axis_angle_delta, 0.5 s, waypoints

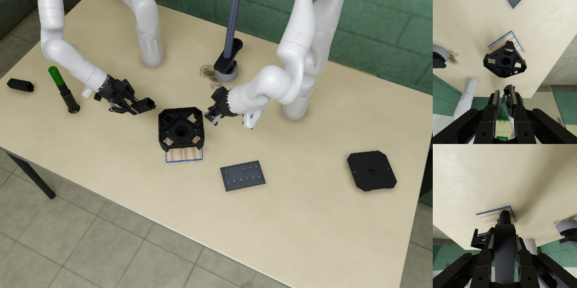R 414 -175 922, -18 61 -77, -97 -23 5, 29. L 414 136 1072, -8 -60 -80, 100 -7 -5, 18. Camera 1017 433 1987, -47 -22 -85, -43 90 1

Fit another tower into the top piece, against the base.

right position: -1.5 10.1 4.6; rotation: 0.94 0.34 -0.05 25.0; gripper: 1.9
left position: -0.5 -5.6 2.2; rotation: 0.60 0.22 0.77 13.6; gripper: 1.2
